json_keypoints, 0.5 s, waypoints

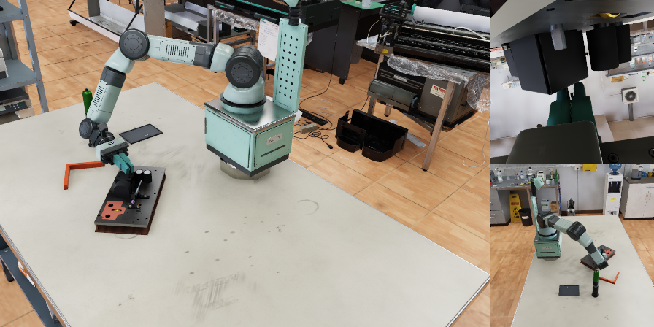R 424 -105 107, -1 98 -21, -100 -1 0, 6. Camera 1001 1020 933, -59 -60 -54, -74 68 5
{"arm": {"points": [425.0, -222.5, 132.4, 436.7, -105.0, 107.4, 410.7, -105.3, 107.3]}}

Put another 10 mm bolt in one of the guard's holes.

{"arm": {"points": [424.2, -222.2, 128.0, 433.1, -104.7, 103.0, 412.6, -105.0, 103.0]}}
